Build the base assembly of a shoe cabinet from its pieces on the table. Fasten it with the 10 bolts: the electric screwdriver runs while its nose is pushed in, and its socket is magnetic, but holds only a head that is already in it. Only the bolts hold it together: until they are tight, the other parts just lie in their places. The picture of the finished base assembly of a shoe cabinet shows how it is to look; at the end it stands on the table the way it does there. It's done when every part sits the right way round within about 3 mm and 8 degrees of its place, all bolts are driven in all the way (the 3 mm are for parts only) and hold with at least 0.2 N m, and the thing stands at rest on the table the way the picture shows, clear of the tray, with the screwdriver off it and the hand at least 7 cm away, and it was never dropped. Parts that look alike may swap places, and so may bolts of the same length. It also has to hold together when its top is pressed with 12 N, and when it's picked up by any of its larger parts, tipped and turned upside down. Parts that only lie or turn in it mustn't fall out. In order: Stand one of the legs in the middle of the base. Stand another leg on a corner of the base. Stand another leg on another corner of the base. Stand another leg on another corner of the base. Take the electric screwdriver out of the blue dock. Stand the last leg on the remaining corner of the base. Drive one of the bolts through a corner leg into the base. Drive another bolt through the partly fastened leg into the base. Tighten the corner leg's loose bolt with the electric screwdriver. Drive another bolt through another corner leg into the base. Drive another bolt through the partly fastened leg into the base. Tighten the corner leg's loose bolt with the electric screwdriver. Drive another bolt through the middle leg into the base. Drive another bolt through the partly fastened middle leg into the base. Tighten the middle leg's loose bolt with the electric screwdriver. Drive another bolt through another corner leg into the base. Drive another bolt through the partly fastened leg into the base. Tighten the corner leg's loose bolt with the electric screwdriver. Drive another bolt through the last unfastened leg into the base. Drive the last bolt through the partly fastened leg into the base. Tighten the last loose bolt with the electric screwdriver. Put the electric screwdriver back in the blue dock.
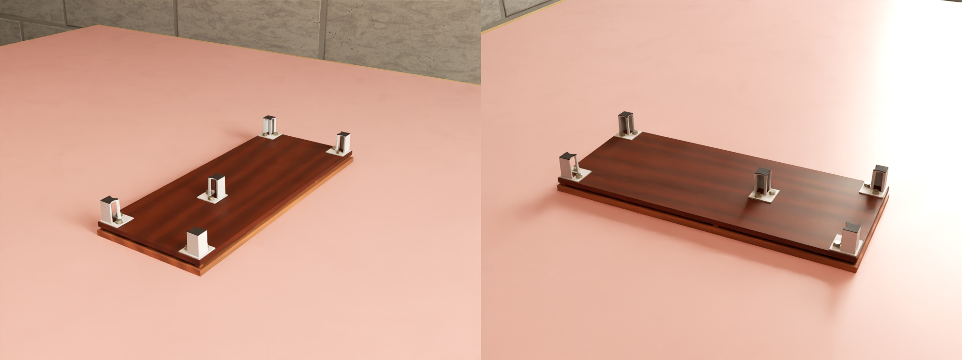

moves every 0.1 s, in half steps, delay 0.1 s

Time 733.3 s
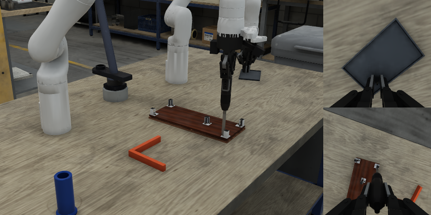C522 R553599529503600499465500406028e479488531 L605640706497600499418497443011e573489716

hold
hold
hold
Le507500492
hold
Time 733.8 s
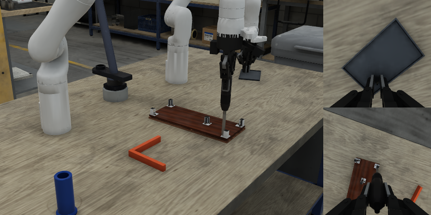C522 R553599529503600499465500406028e479488531 L605640706497600499418497442011e573488716

hold
hold
L500504500500500500494
L500504500500500500494
L500504500500500500494
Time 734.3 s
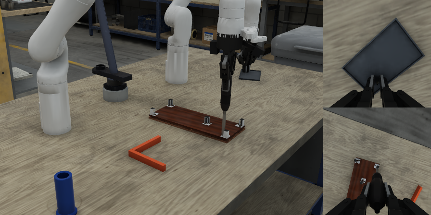C522 R553599529503600499465500406028e479488531 L606640706498600499418498443006e573488715

hold
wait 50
L503502497
L512498493
L521496488
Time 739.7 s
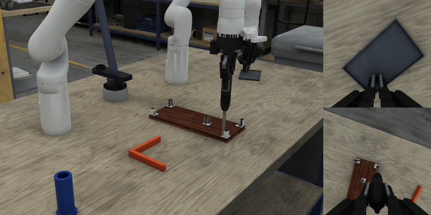C522 R553599529503600499465500406028e479488531 L606640706497600499418497443006e574489715

L524498488
L517502492498500501505
hold
L500502500500500500500
